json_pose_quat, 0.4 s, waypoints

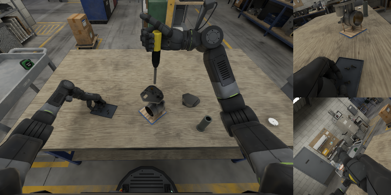R 449 18 1232, -57 82 -2, 82 57 -2, 0, tips 66 95 80, 22 47 75, 5 45 76, -12 45 76, -29 48 75. L 492 299 774, -31 -21 -93, -44 90 -6, 6, tips 18 -32 107, 18 -62 108, 6 -43 74, -10 -40 66, -22 -39 59. Base. Head 0 50. Camera 80 1 1410, 63 0 -78, 0 -100 0
{"right": {"position": [0.449, 0.018, 1.232], "rotation": [0.624, -0.337, -0.631, -0.315], "gripper": 0.000, "thumb": [0.066, 0.095, 0.080], "index": [0.022, 0.047, 0.075], "middle": [0.005, 0.045, 0.076], "ring": [-0.012, 0.045, 0.076], "little": [-0.029, 0.048, 0.075]}, "left": {"position": [0.492, 0.299, 0.774], "rotation": [0.180, 0.216, -0.957, 0.072], "gripper": 0.006, "thumb": [0.018, -0.032, 0.107], "index": [0.018, -0.062, 0.108], "middle": [0.006, -0.043, 0.074], "ring": [-0.010, -0.040, 0.066], "little": [-0.022, -0.039, 0.059]}, "base": [0.000, 0.000, 0.000], "head": [0.000, 0.871]}

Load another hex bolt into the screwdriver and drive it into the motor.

{"right": {"position": [0.449, 0.018, 1.233], "rotation": [0.622, -0.337, -0.633, -0.314], "thumb": [0.064, 0.096, 0.080], "index": [0.022, 0.047, 0.072], "middle": [0.005, 0.046, 0.071], "ring": [-0.012, 0.045, 0.073], "little": [-0.029, 0.047, 0.074]}, "left": {"position": [0.490, 0.297, 0.773], "rotation": [0.179, 0.217, -0.957, 0.071], "index": [0.017, -0.062, 0.107], "middle": [0.006, -0.044, 0.074], "ring": [-0.010, -0.041, 0.066], "little": [-0.021, -0.039, 0.059]}}
